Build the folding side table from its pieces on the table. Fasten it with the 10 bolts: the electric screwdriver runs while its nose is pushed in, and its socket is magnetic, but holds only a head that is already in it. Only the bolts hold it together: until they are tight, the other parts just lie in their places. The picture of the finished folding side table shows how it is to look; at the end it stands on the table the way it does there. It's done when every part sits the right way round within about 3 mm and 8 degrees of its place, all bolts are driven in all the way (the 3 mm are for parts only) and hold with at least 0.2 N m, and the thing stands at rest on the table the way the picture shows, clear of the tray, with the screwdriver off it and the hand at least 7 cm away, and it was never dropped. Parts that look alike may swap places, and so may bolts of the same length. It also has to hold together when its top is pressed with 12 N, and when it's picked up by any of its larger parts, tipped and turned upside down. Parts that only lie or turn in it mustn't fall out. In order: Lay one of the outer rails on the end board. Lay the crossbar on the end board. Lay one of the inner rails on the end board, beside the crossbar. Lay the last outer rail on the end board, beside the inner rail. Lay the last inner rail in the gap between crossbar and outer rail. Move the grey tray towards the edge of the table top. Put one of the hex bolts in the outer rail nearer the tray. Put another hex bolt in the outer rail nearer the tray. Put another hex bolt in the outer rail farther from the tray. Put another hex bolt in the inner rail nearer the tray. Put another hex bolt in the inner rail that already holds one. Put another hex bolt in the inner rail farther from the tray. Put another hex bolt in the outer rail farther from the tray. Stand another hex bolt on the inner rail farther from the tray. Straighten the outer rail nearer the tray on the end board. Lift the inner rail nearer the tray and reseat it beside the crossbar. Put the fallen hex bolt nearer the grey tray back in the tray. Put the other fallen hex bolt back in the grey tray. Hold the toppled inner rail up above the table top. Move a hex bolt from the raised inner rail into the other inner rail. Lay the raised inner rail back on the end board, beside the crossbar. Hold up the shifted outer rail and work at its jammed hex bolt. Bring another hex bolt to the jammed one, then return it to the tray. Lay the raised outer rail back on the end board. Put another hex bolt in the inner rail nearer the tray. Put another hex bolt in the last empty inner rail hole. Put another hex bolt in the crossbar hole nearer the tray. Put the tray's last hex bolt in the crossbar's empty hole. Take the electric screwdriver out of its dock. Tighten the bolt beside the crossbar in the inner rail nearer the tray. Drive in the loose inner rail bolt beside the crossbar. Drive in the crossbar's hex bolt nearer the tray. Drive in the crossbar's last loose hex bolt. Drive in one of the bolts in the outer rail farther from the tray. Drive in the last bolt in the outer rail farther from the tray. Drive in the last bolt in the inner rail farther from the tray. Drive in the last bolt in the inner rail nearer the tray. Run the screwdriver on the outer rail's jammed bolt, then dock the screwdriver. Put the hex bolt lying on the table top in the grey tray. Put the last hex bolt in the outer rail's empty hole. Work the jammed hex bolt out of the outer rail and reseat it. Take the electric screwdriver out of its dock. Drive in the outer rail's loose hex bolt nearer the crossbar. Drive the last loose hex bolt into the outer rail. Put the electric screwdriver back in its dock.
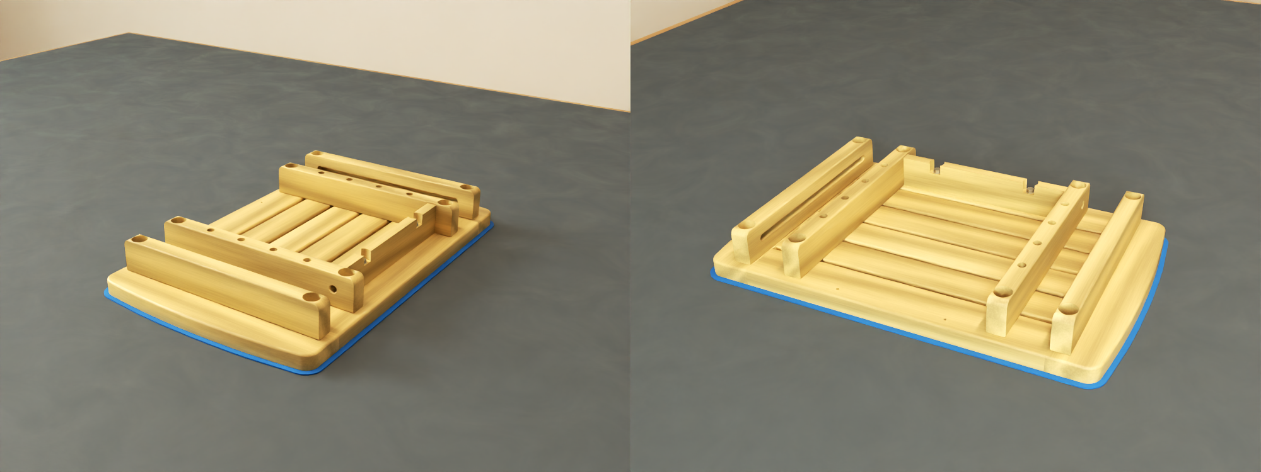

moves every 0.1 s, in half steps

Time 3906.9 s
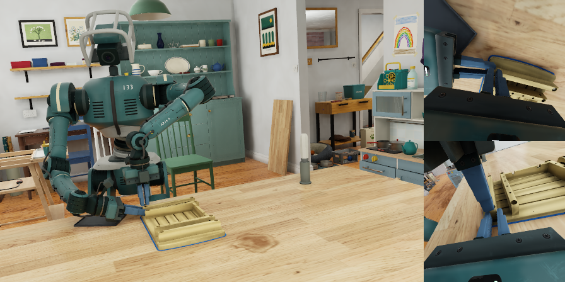C509 R437604555588533533534502406013e348571598 L437598556501600500591499542006e491507593

hold
hold
hold
hold
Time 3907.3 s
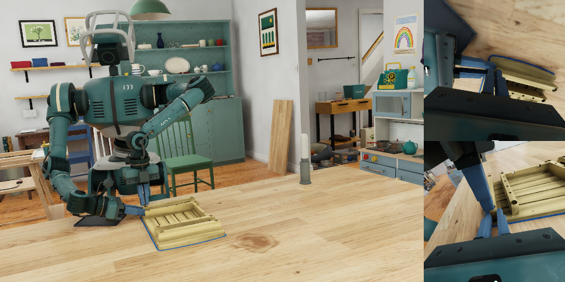C509 R437604555588533533534502406013e348571598 L437598556501600500591499542004e491507593

hold
hold
hold
hold
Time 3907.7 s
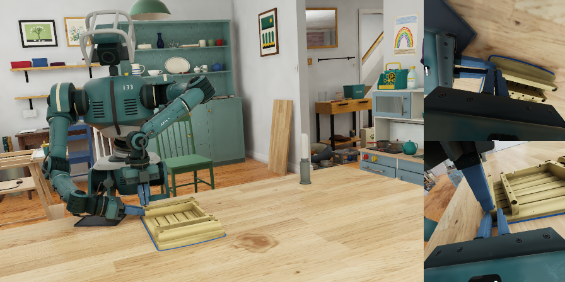C509 R437604555588533533534502406013e348571598 L437598556501600500591499542004e491507593

hold
hold
hold
hold
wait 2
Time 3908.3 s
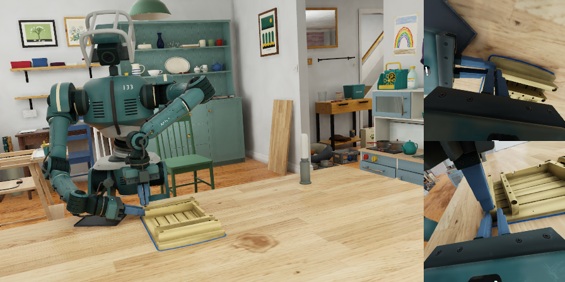C509 R437604555588533533534502406013e348571598 L437598556501600500591499542004e491507593

hold
hold
hold
hold
hold
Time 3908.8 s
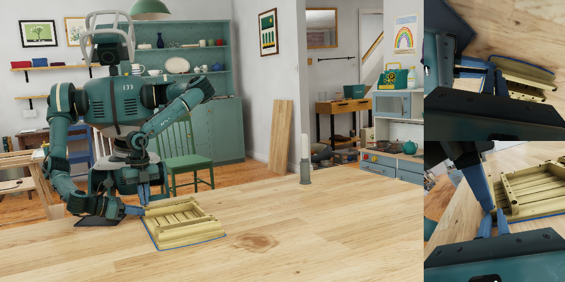C509 R437604555588533533534501406013e348571598 L437598556501600500591499542004e491507593

hold
hold
hold
hold
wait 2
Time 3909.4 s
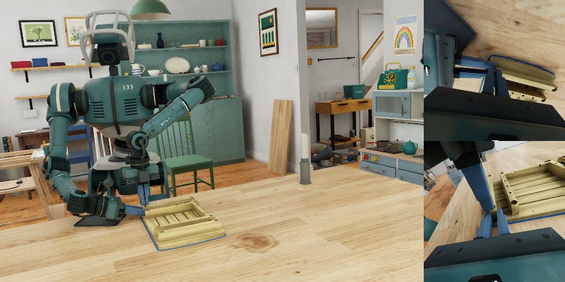C509 R437604555588533533534501406013e348571598 L437598556501600500591499542004e491507593

hold
hold
hold
R497516500
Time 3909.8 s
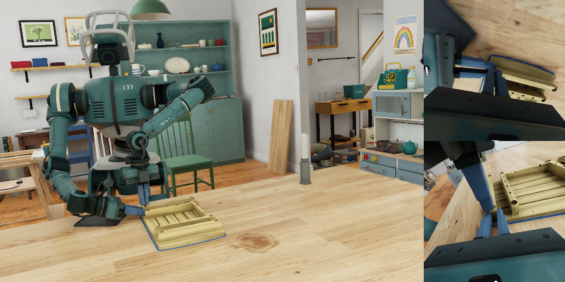C509 R437604555588533533534501406013e348571598 L437598556501600500591499542004e491507593

L498496499
hold
hold
hold
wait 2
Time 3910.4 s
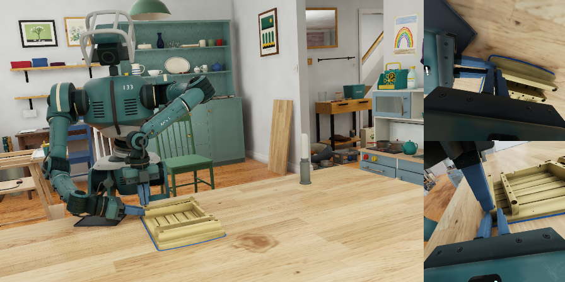C509 R437604555588533533534501406013e348571598 L437597556501600500591499542004e491507593

hold
hold
hold
hold
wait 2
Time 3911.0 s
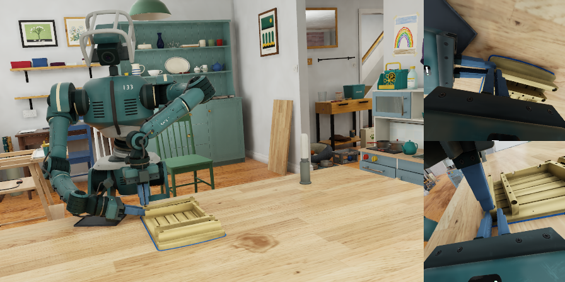C509 R437604555588533533534501406013e348571598 L437597556501600500591499542004e491507593

hold
hold
hold
hold
hold
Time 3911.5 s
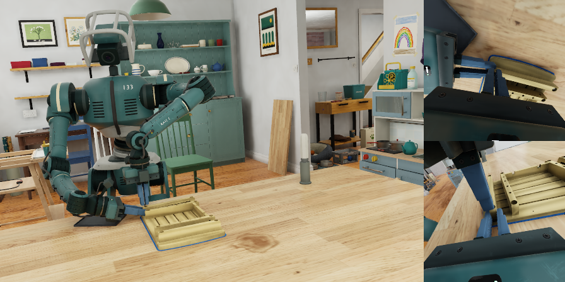C509 R437604555588533533534501406013e348571598 L437597556501600500591499542004e491507593

hold
hold
hold
hold
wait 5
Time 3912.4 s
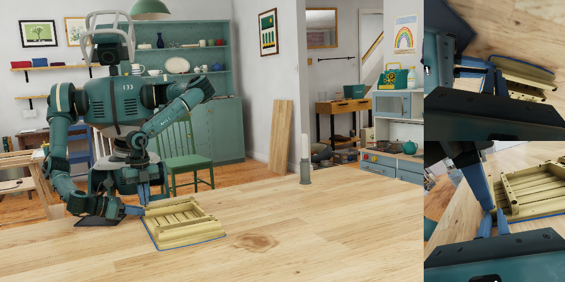C509 R437604555588533533534501406013e348571598 L437597556501600500591499542004e491507593

hold
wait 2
L501500498
hold
hold
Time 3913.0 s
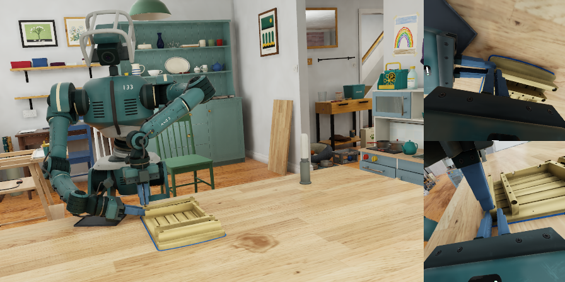C509 R437604555588533533534501406013e348571598 L437597556501600499591499542004e491507593

L501502498502500501514
L501502498502500501506e498494499
Re499502502
hold
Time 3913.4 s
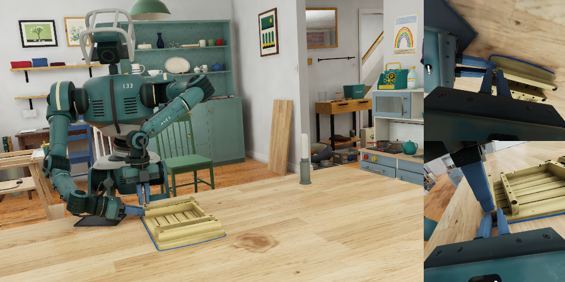C509 R437604555588534533534501406013e349570598 L437597556500600500591500542010e491507593

L502502501
L501494498
L502492501
L503488500
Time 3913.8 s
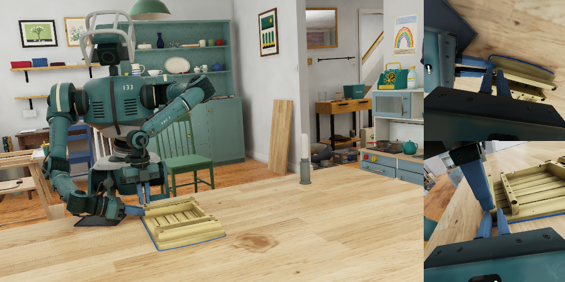C509 R437604555588533533534501406013e348572598 L437596556500600500591500542010e491507593

L501486498
L501488498
L500490500
hold
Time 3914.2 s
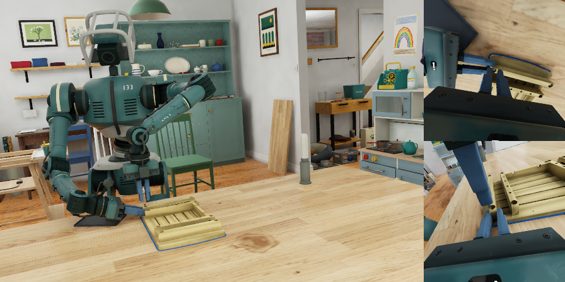C509 R437604555588533533534501406013e348572598 L437593556500600500591500542010e492505594

hold
hold
hold
hold
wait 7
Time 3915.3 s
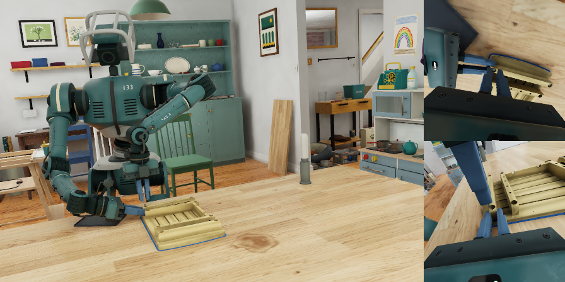C509 R437604555588533533534501406013e348572598 L437593556500600500591500542010e492505594

hold
hold
hold
hold
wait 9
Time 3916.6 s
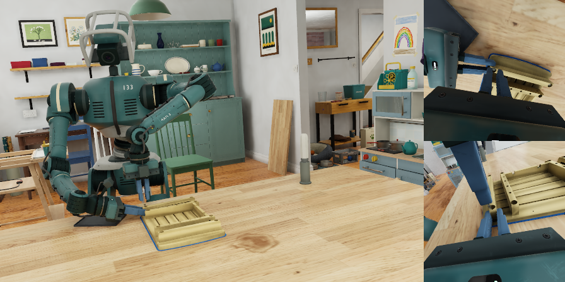C509 R437604555588533533534501406013e348572598 L437593556500600500591500542010e492505594

hold
hold
hold
hold
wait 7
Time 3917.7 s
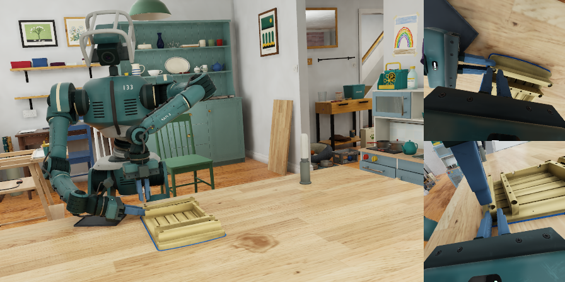C509 R437604555588533533534501406013e348572598 L437593556500600500591500542010e492505594

hold
hold
hold
hold
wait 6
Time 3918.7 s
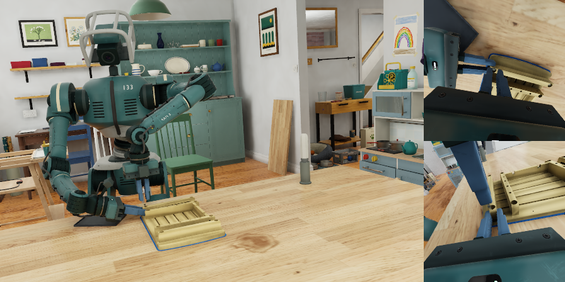C509 R437604555588533533534501406013e348572598 L437593556500600500591500542010e492505594

hold
hold
hold
hold
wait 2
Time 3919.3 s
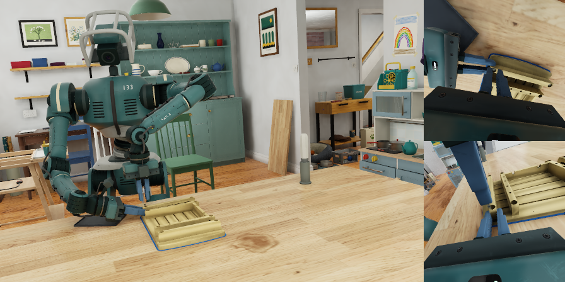C509 R437604555588533533534501406013e348572598 L437593556500600500591500542010e492505594

hold
hold
hold
hold
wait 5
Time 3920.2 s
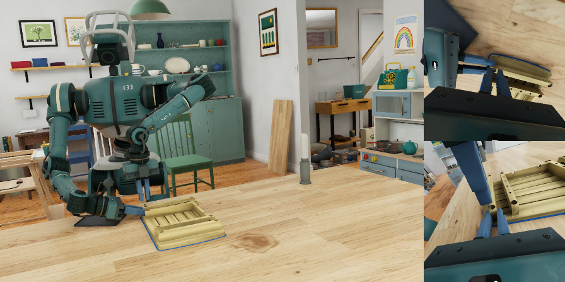C509 R437604555588533533534501406013e348572598 L437593556500600500591500542010e492505594

hold
hold
hold
hold
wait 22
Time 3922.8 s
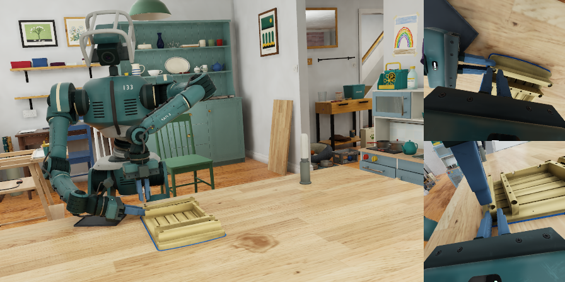C509 R437604555588533533534501406013e348572598 L437593556500600500591500542010e492505594

hold
hold
hold
hold
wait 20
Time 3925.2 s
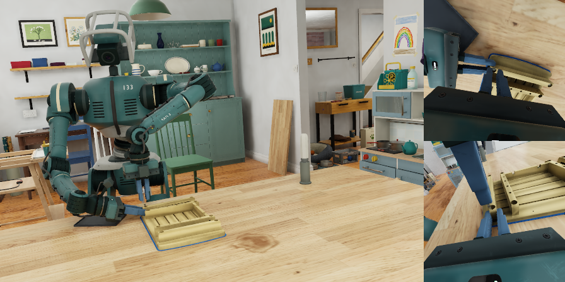C509 R437604555588533533534501406013e348572598 L437593556500600500591500542010e492505594

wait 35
R497512500
R498510499500500503500
R498508499
R500506497500500500500
R500504497
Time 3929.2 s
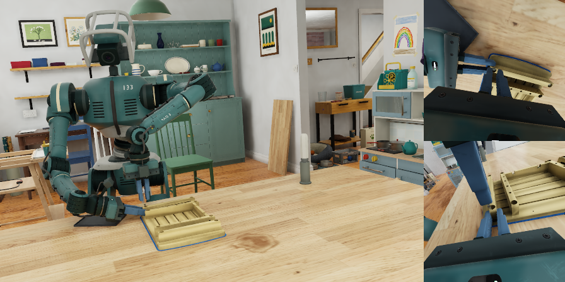C509 R437604555588533533534501406013e348572598 L437593556500600500591500542010e492505594

R501502498
hold
R501502498500500500514
R500502497500500500511
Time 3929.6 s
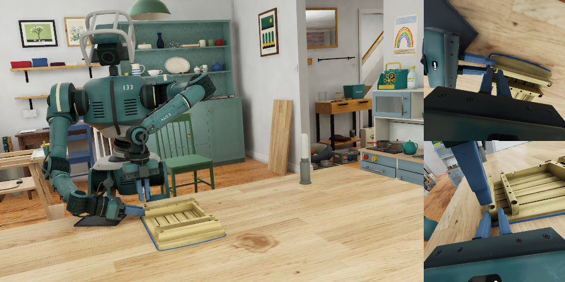C509 R437604555588533533535501406017e348572598 L437593556500600500591500542010e492505594

hold
hold
R502502501
R502500501
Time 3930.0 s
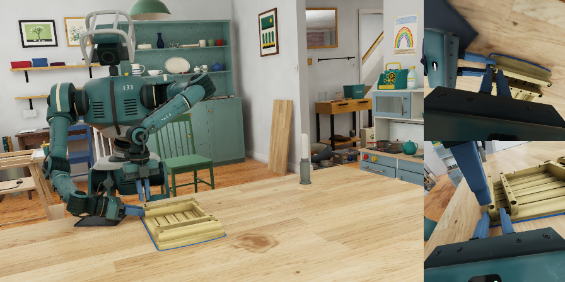C509 R437604554588533533534501406024e349571598 L437593556500600500591500542010e492505594

hold
hold
hold
R500498500
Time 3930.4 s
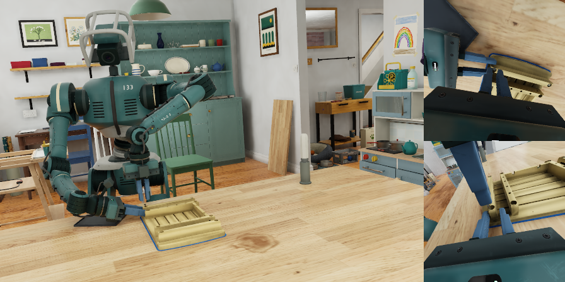C509 R437604555588533533534501406024e349571598 L437593556500600500591500542010e492505594

hold
hold
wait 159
R499500502
hold
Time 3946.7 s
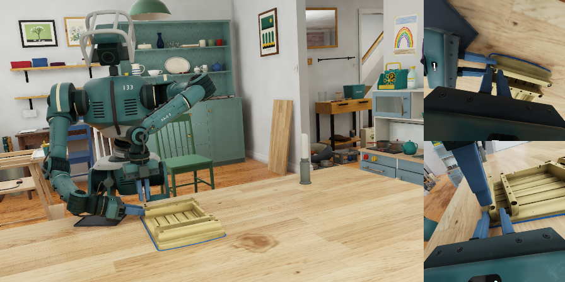C509 R437604555588533533534501406024e348572598 L437593556500600500591500542010e492505594

R499502502
hold
hold
R500500500501500498476
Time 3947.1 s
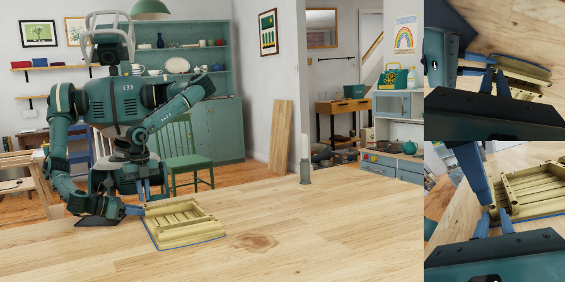C509 R437604555588533533534501406024e348572598 L437593556500600500591500542010e492505594

hold
hold
hold
hold
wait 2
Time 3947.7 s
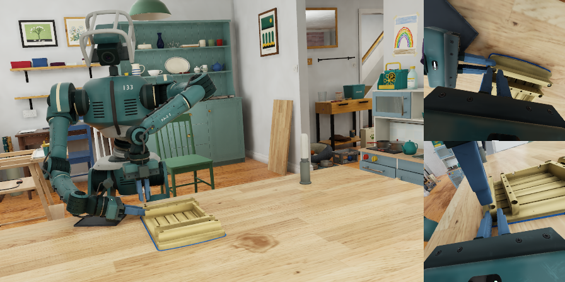C509 R437604555589533533534502406013e348572598 L437593556500600500591500542010e492505594

hold
hold
hold
hold
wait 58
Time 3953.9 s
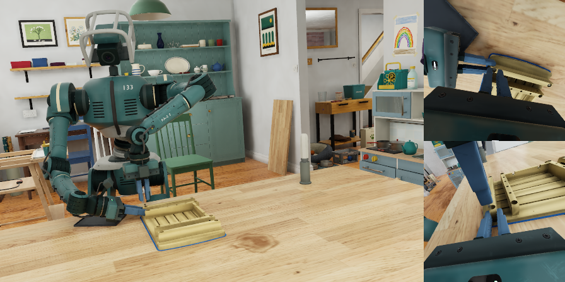C509 R437604555589533533534502406013e348572598 L437593556500600500591500542010e492505594

hold
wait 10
R500500500500500500515
R500500500500500500507
R500502497
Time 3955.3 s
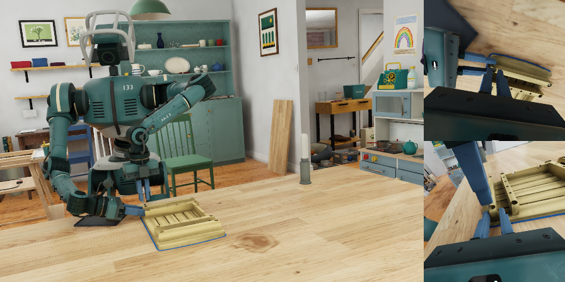C509 R437604555589533533534502406025e348572598 L437593556500600500591500542010e492505594

R500500497
R500500500
R502498501
hold
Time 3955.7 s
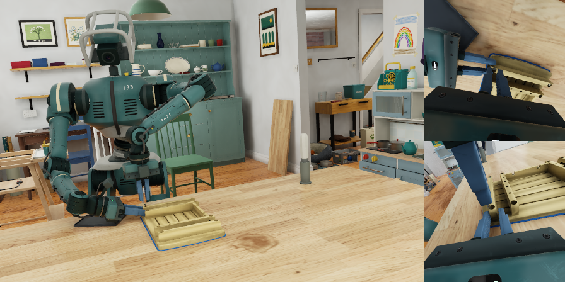C509 R437604555589533533534502406020e349572598 L437593556500600500591500542010e492505594

hold
hold
hold
hold
R499500502
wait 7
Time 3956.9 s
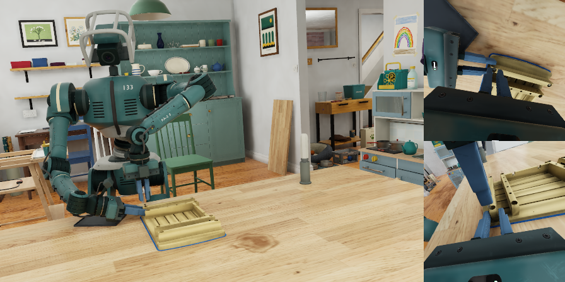C509 R437604555589533533534502406020e348572598 L437593556500600500591500542010e492505594

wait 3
R500498500500500500480
hold
R500500500
hold
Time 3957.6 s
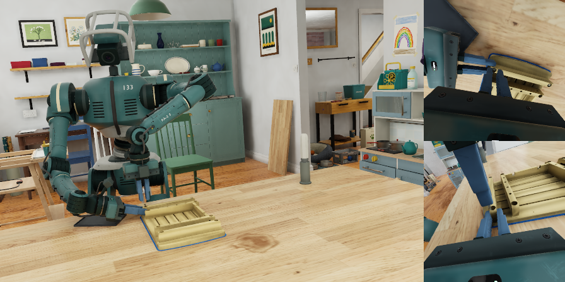C509 R437604555589533533534502406013e348572598 L437593556500600500591500542010e492505594

hold
hold
hold
hold
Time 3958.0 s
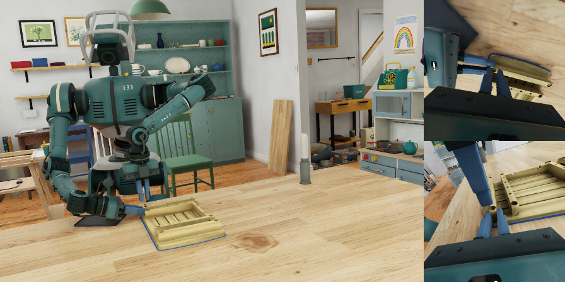C509 R437604555589533533534502406013e348572598 L437593556500600500591500542010e492505594

hold
hold
hold
hold
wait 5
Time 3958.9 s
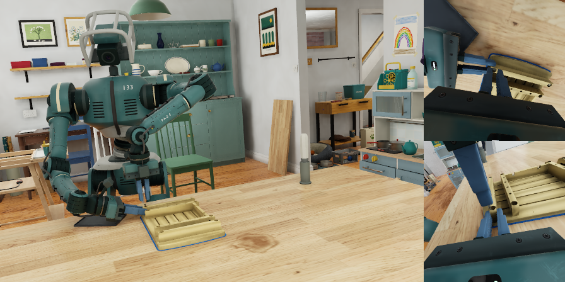C509 R437604555589533533534502406013e348572598 L437593556500600500591500542010e492505594

L500506500
L499510502e494498498
Re499500502 L502512501
L502510501
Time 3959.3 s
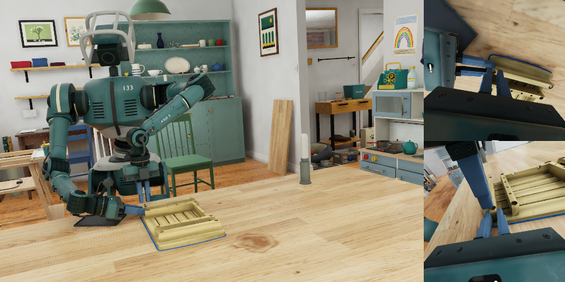C509 R437604555589533533534502406013e348572598 L437595556500600500591500542010e491505593

L501510498
L500512500
L500512500
L500510500
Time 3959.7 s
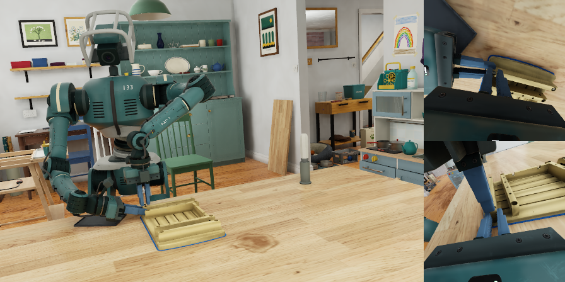C509 R437604555589533533534502406013e348572598 L437598556500600500591499542010e491506593

L500508500
hold
L500504500
L501504498
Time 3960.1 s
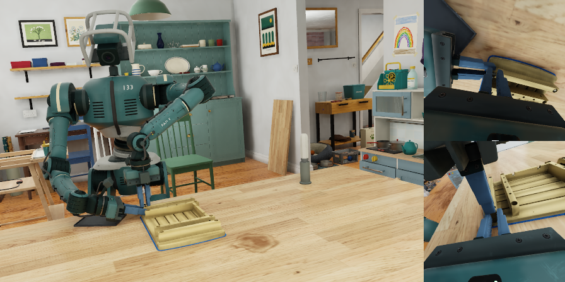C509 R437604555589533533534502406013e348572598 L437599556500600500591500542010e491507593

L501504498
L501504498
hold
L501506498500500500489
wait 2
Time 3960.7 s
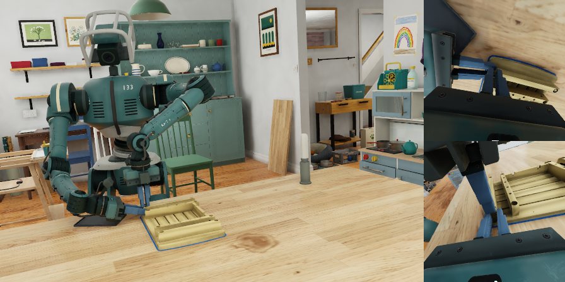C509 R437604555589533533534502406013e348572598 L437599556500600500591500542006e491507593

hold
L500506500
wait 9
R500502500 L500504500
R500504500 L500504500498502499500
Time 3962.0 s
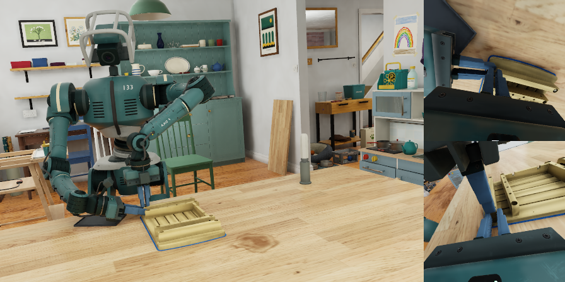C509 R437604555589533533534502406013e348572598 L437599556501600500591499542006e490507593

L500502500
R500506500 L500500500
hold
R500508500499500502500 L500498500
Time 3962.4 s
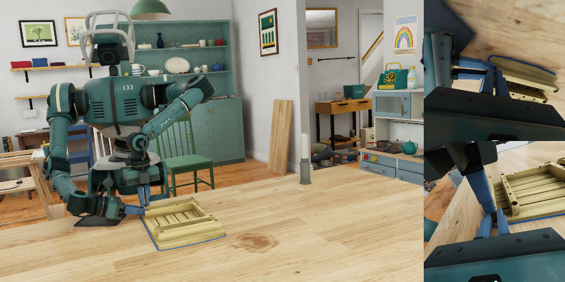C509 R437604555589532533534501406013e348572598 L437599556501600499591499541006e490507593

hold
L500496500
R500510500 L498494499
L498492499
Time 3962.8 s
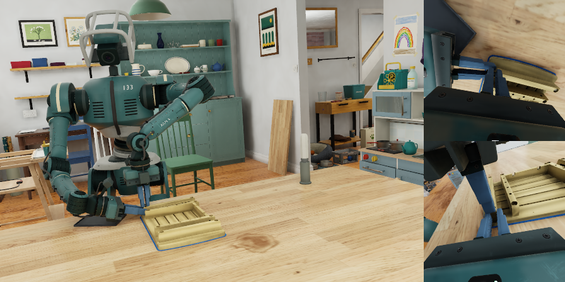C509 R437604555589532533534501406013e348572598 L437599556501600499591499541006e490507593

hold
hold
hold
hold
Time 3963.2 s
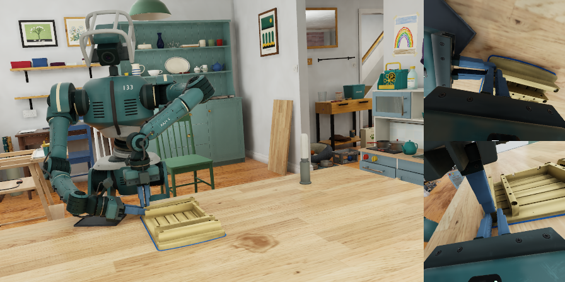C509 R437604555589532533535501406013e348572598 L437599556501600499591499541006e490507593

hold
hold
hold
hold
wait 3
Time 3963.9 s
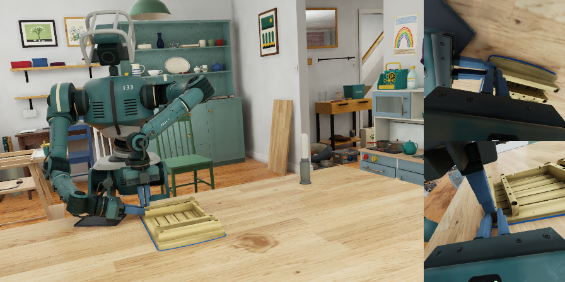C509 R437604555589532533535501406013e349572598 L437599556501600499591499541006e490507593

R500512503499502504500
hold
hold
hold
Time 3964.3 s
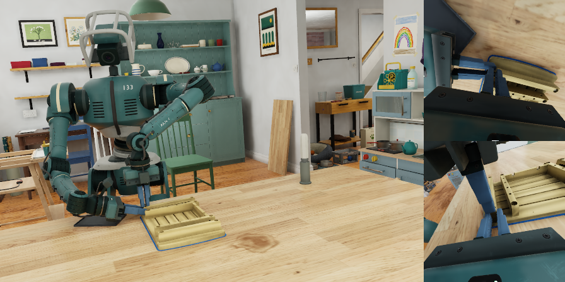C509 R437604555589532532534501406013e348572599 L437599556501600499591499541006e490507593

hold
hold
hold
hold
